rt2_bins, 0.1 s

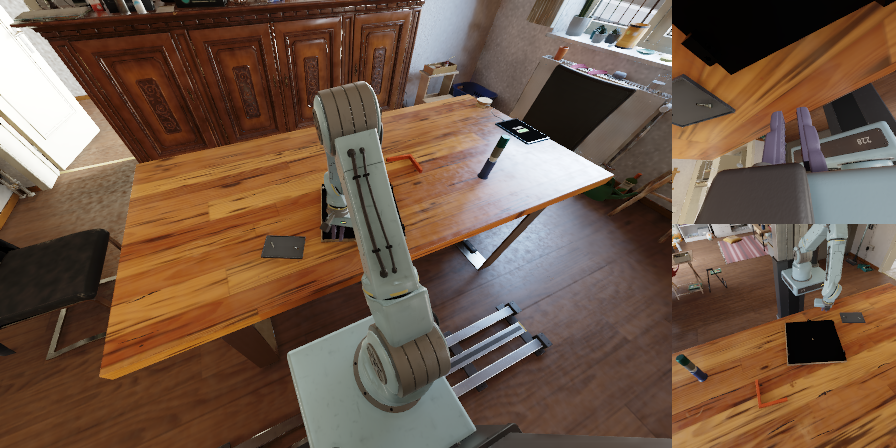R 469 -36 79, -27 19 -94, -55 -83 0, 14. Base. Camera 11 155 737, 59 -25 -77, -39 -92 0

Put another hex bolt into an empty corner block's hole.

0 129 131 127 132 131 114 207 128 128 128
